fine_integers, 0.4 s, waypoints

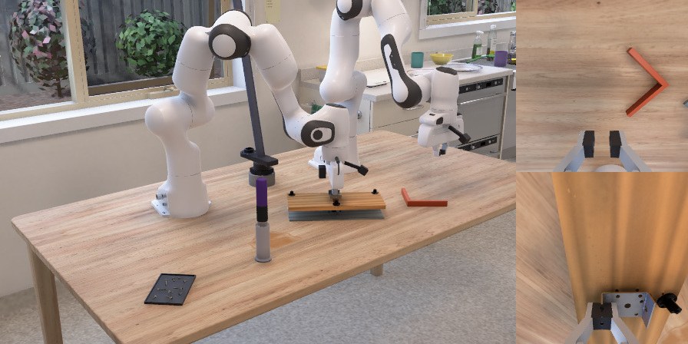R 375 22 74, 1 -2 -100, 80 -59 2, 0. L 499 399 160, 0 0 -100, 0 -100 0, 16. Camera 1763 -1279 768, -77 55 -31, 59 81 -2
37534,2198,7404,27877,14071,42,41,49929,39906,15962,31412,-3,-67,1608

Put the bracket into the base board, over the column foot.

37620,2164,6834,27828,14066,161,0,49929,39931,15965,31409,-3,-65,1608
